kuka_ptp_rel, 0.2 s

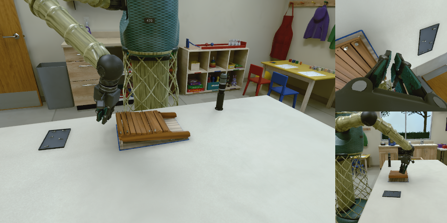R joints 96 29 53 90 102 78 -101, 724 -188 130, -28 -25 -93, -36 -87 34, 12. Torso joints 792. Base. Camera 1463 4 517, -89 8 -45, 8 100 2

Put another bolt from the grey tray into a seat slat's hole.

PTP_REL {A1 1.72, A2 2.71, A3 -2.34, A4 3.12, A5 -3.30, A6 -1.78, A7 8.04}
